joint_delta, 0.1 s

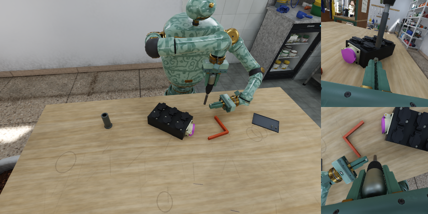R joints 122 10 -86 90 -116 120 50, 483 7 280, 7 -1 -100, -16 -99 0, 34. L joints 45 45 -52 103 146 -47 106, 480 56 103, 8 -99 -11, -100 -8 -4, 3. Torso joints 224. Base. Camera 1116 -328 797, -69 8 -72, 12 99 1

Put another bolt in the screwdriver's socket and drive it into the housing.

R501500500500500501500490 L507471481504470545518501
